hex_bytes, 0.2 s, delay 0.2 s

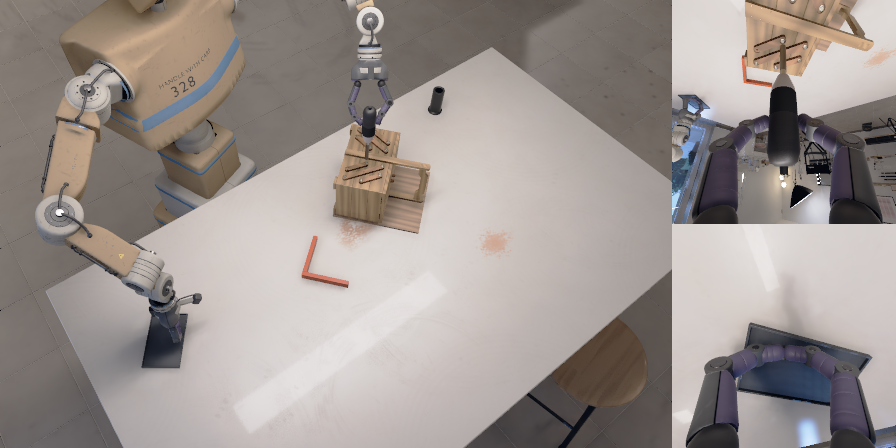R -408 1373 566, 1 100 -5, 26 -5 -96, 0, tips 0 -7 130, 0 7 130. L 90 1035 994, 2 80 -60, 100 1 5, 28, tips 0 22 145, 0 -23 146. Base. Camera 2135, 0 84 55, 100 0 0

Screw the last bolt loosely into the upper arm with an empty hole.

7F57FD80C800800800FFF8007B682B8008768338048007FD800800800E5B800800800800800800800800800
